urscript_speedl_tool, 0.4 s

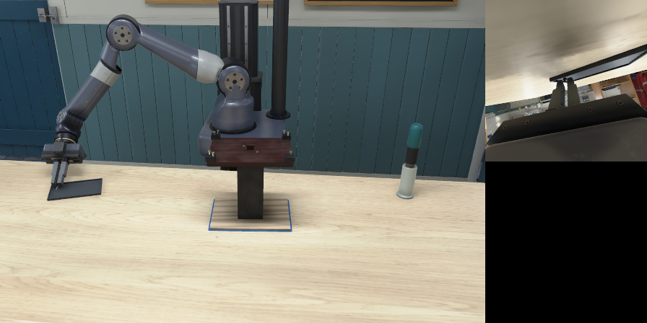R -559 629 1191, 1 56 -83, 100 0 1, 8. Base. Camera 649, 0 43 90, 100 1 0

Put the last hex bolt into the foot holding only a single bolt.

speedl(in_tool([0.005, 0.000, 0.006, 0.00, 0.00, 0.00]), a=5)
rq_move(234)
set_base([0.000, 0.000, 0.000])
